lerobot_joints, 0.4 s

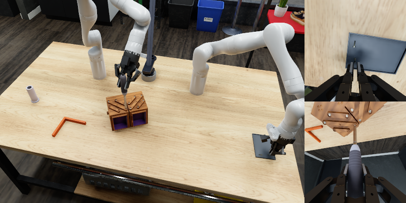R joints 36 21 -37 99 58 71 72, 444 -14 315, 65 -14 -75, 23 97 1, 29. L joints -56 53 -18 78 19 52 111, 459 738 40, 0 0 -100, -98 -20 0, 8. Camera 1250 296 1046, -69 -15 -70, -22 98 1
{"right_j1.pos": 35.6, "right_j2.pos": 21.4, "right_j3.pos": -36.8, "right_j4.pos": 98.5, "right_j5.pos": 58.4, "right_j6.pos": 70.9, "right_j7.pos": 72.4, "right_grip.pos": 33, "left_j1.pos": -55.6, "left_j2.pos": 53.1, "left_j3.pos": -18.5, "left_j4.pos": 77.7, "left_j5.pos": 18.7, "left_j6.pos": 52.3, "left_j7.pos": 111.0, "left_grip.pos": 9}

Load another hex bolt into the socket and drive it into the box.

{"right_j1.pos": 35.7, "right_j2.pos": 21.6, "right_j3.pos": -36.7, "right_j4.pos": 98.9, "right_j5.pos": 58.6, "right_j6.pos": 70.5, "right_j7.pos": 71.8, "right_grip.pos": 0, "left_j1.pos": -55.5, "left_j2.pos": 54.3, "left_j3.pos": -18.2, "left_j4.pos": 78.0, "left_j5.pos": 19.1, "left_j6.pos": 50.8, "left_j7.pos": 110.9, "left_grip.pos": 11}
